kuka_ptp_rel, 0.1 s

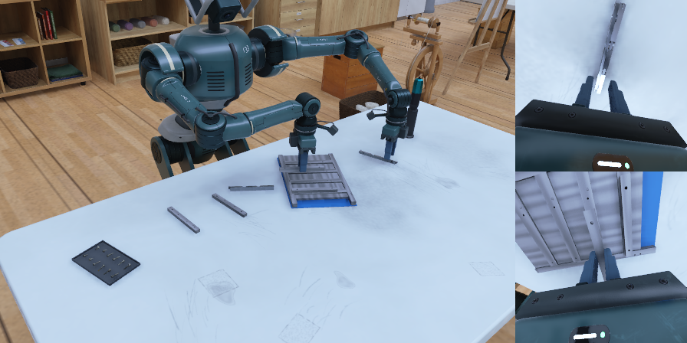R joints 76 4 -81 85 -105 97 21, 423 62 834, 0 0 -100, 86 -52 0, 14. L joints 101 62 -123 83 -81 68 35, 483 430 790, 0 1 -100, -30 95 1, 29. Torso joints 310. Base. Camera 1356 -873 1575, -67 54 -50, 62 79 3

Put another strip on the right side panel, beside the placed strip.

R: PTP_REL {A1 -0.47, A2 -1.57, A3 -0.87, A4 -2.22, A5 -0.90, A6 -0.88, A7 -0.04}
R: GRIP(0.0)
